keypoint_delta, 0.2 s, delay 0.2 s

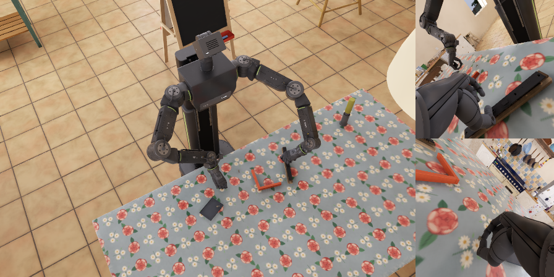R -31 1725 968, 2 100 -5, 56 -5 -83, 0, tips 15 32 90, 17 43 91, 6 38 54, -8 35 48, -18 34 44. L 343 1691 1099, -5 100 0, 100 5 4, 12, tips 14 -22 91, 14 -57 92, 5 -36 63, -8 -34 55, -18 -33 50. Base. Camera 2513, -5 80 60, 100 6 0

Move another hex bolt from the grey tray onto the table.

R516501527495501501512501505t500503499i500497498m500500500r500500500l500499500 L500500500495500499504500500t500500500i500500500m500500500r500500500l500500500 B500500500
